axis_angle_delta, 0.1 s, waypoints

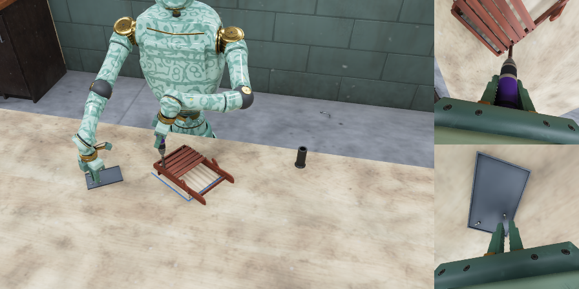R 625 -217 39, 0 0 -100, 44 90 0, 10. L 532 40 207, 4 -34 -94, 100 8 1, 32. Base. Camera 1659 533 1214, -74 -17 -65, -22 98 0

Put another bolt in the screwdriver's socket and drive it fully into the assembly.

right position: 0.0 0.0 0.0
left position: 0.0 0.0 -0.1; rotation: -0.07 0.36 0.93 1.4; gripper: 0.0
base: 0.0 0.0 0.0
